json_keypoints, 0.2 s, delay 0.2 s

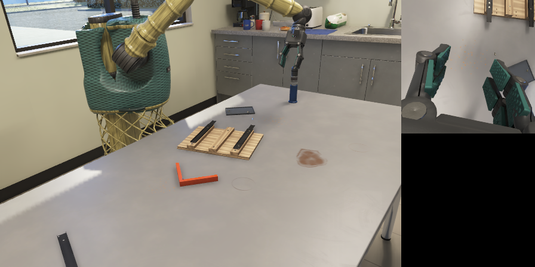R 852 -189 1023, -21 -46 -86, -91 42 0, 61. Base. Camera 776 -1711 1374, -21 88 -42, 98 21 -6
{"arm": {"points": [876.8, -133.1, 1126.0, 888.4, -205.5, 1022.8, 815.0, -171.7, 1022.5]}, "base": [0.0, 0.0, 0.000]}

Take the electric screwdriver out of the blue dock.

{"arm": {"points": [893.3, -60.2, 1140.7, 905.0, -116.9, 1026.8, 837.2, -61.1, 1025.9]}}
